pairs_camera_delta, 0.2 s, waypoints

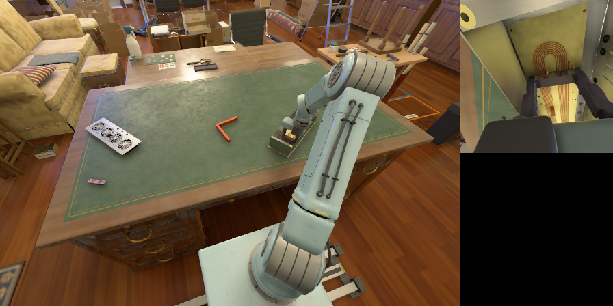R 302 -62 865, -1 66 75, -78 -48 41, 51. Base. Camera 1414, 0 -65 -76

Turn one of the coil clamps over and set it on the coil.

position x=+0 y=+3 z=+2 grip=-9 | base forward=+0 left=+0 turn_left=+0.0
